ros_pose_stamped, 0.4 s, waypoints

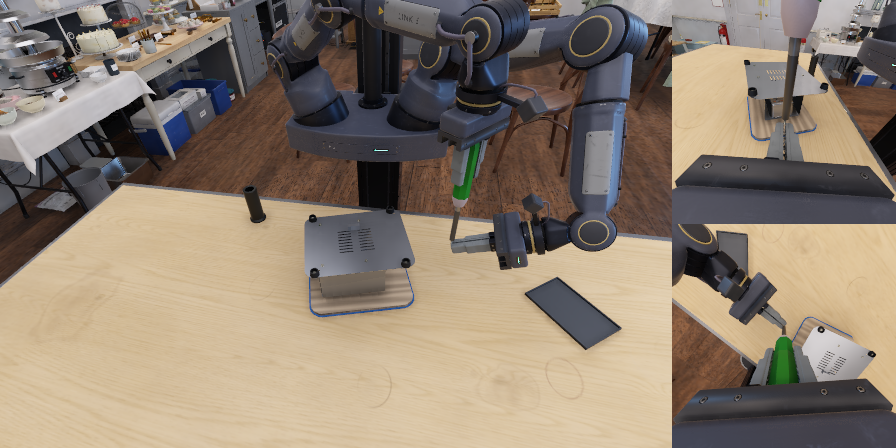R 461 255 306, 0 0 -100, 76 -65 0, 27. L 461 267 130, 0 -94 -35, -100 0 0, 2. Camera 1000 199 657, -71 -25 -66, -26 96 -8
right_pose: {position: {x: 0.4609, y: 0.2553, z: 0.3059}, orientation: {x: -0.908, y: -0.419, z: -0.002, w: 0.000}}
right_gripper: {position: 0.0270}
left_pose: {position: {x: 0.4606, y: 0.2674, z: 0.1301}, orientation: {x: 0.582, y: -0.580, z: 0.404, w: 0.404}}
left_gripper: {position: 0.0017}

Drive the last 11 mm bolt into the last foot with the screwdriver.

right_pose: {position: {x: 0.4614, y: 0.2552, z: 0.3059}, orientation: {x: -0.988, y: -0.153, z: -0.001, w: -0.002}}
right_gripper: {position: 0.0000}
left_pose: {position: {x: 0.4608, y: 0.2676, z: 0.1301}, orientation: {x: 0.582, y: -0.580, z: 0.403, w: 0.403}}
left_gripper: {position: 0.0004}
